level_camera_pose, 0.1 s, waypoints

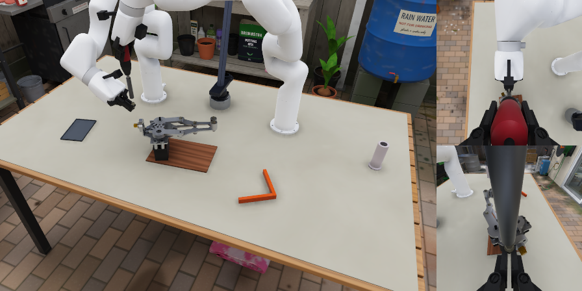R -335 682 1065, 79 53 -31, -37 0 -93, 5. L -311 468 1057, -34 93 14, 37 0 93, 37. Camera 881, 0 64 77, 100 0 0
R416670516579553469463500407005 L422617514466593514537500593037

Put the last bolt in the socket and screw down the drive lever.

R416670516579553469463501407000 L423617514466593514538500593028
